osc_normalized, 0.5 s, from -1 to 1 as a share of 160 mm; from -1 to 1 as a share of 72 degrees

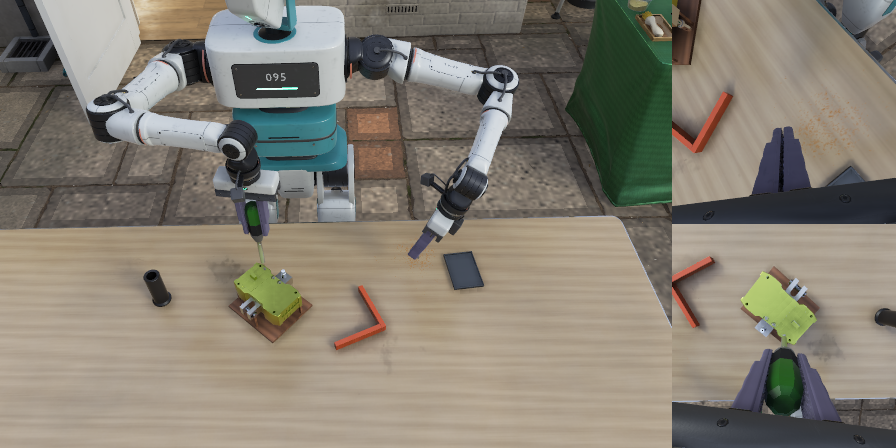R 449 -45 238, -1 0 -100, -16 -99 0, 32. L 400 332 76, 1 -40 -92, -87 44 -21, 2. Base. Camera 1278 155 1173, -67 -2 -75, 1 100 -3

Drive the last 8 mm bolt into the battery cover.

[-0.024, 0.055, 0.124, 0.000, 0.000, 0.000, 1.00, 0.044, -0.379, 0.049, -0.151, -0.252, -0.416, 1.00, 0.000, 0.000, 0.000]
